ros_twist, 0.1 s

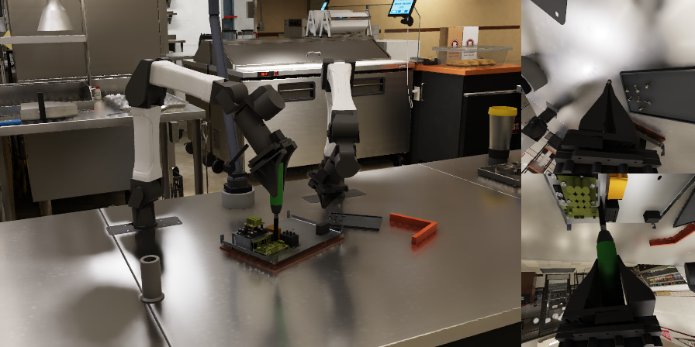R 377 -49 913, 48 38 -79, -62 78 0, 30. L 207 184 792, -31 -31 -90, 88 27 -39, 1. Camera 1538 -589 1307, -89 38 -26, 40 92 -2

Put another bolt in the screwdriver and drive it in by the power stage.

right_twist: {linear: {x: 0.000, y: 0.000, z: 0.000}, angular: {x: 0.00, y: 0.00, z: 0.00}}
right_gripper: {position: 0.020}
left_twist: {linear: {x: -0.072, y: -0.041, z: 0.026}, angular: {x: 0.00, y: 0.74, z: 1.09}}
left_gripper: {position: 0.000}
